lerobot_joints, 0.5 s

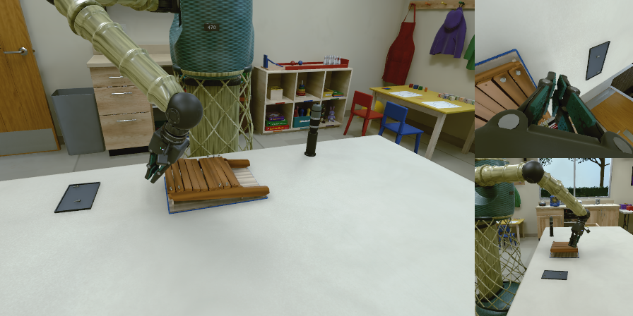R joints 92 21 54 83 98 86 -100, 740 -164 114, -28 -43 -86, -30 -81 50, 6. Torso joints 798. Base. Camera 1463 4 517, -89 8 -45, 8 100 2
{"j1.pos": 92.2, "j2.pos": 21.5, "j3.pos": 53.7, "j4.pos": 82.8, "j5.pos": 98.3, "j6.pos": 86.0, "j7.pos": -99.7, "grip.pos": 6, "t1.pos": 798.2, "forward.pos": 0.0, "left.pos": 0.0, "turn_left.pos": 0.0}

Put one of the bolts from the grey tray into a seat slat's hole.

{"j1.pos": 86.2, "j2.pos": 15.3, "j3.pos": 64.1, "j4.pos": 68.7, "j5.pos": 109.6, "j6.pos": 89.5, "j7.pos": -135.2, "grip.pos": 0, "t1.pos": 798.2, "forward.pos": 0.0, "left.pos": 0.0, "turn_left.pos": 0.0}
